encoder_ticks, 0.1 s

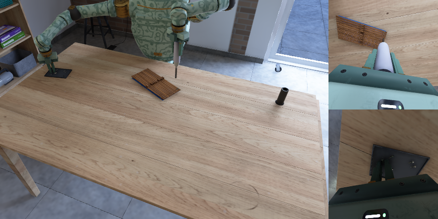R joints 88 79 -90 64 120 -89 -16, 455 -647 15, 0 -1 -100, -45 89 -1, 10. L joints 143 34 -113 97 153 -105 54, 516 172 272, 0 0 -100, 56 83 0, 36. Torso joints 206. Base. Camera 1688 298 948, -72 -12 -68, -17 99 1
3054,2945,1025,2772,3412,1040,1862,10,3670,2440,757,3157,3793,858,2662,36,206,0,0,2048

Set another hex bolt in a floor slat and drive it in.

3052,2943,1024,2772,3412,1041,1863,0,3671,2440,757,3155,3795,856,2662,26,207,0,0,2048
